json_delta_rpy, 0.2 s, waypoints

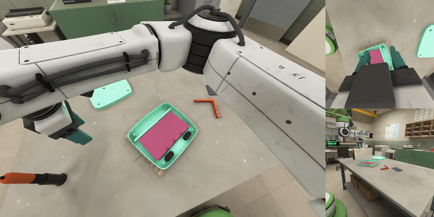R 712 355 1045, -1 0 -100, 94 33 -1, 60. Base. Head -20 56. Camera 509 171 1356, 52 -19 -83, -34 -94 0

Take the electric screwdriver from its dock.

{"arm": {"position": {"x": 10.3, "y": 48.5, "z": -1.4}, "rotation": {"roll": 0.4, "pitch": -0.2, "yaw": 13.5}}, "base": {"forward": 0.0, "left": -0.1, "turn_left": 0.0}}
